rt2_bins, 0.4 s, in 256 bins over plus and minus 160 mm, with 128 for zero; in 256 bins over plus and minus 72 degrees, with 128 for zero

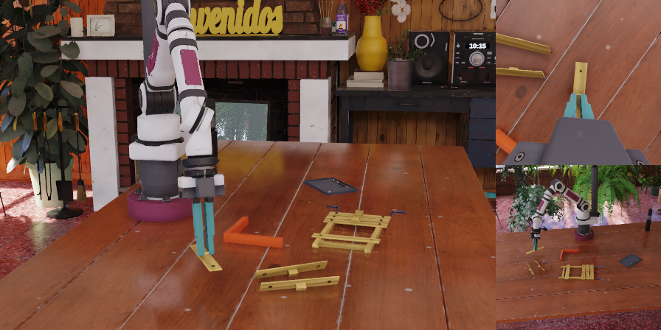R 220 -401 60, 9 -20 -98, -87 -50 2, 7. Camera 556 -1611 514, -20 95 -23, 98 20 -1

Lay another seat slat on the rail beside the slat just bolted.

0 177 187 132 128 128 153 241
